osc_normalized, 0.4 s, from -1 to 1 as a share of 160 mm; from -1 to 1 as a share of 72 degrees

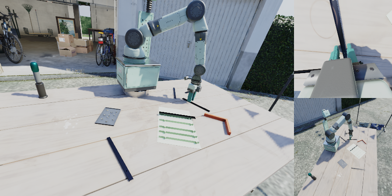R 256 325 25, 0 0 -100, 29 -96 0, 27. Camera 861 -373 451, -77 43 -47, 43 90 11

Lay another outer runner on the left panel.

[0.009, 0.000, -0.044, 0.007, 0.000, -0.007, 0.43]
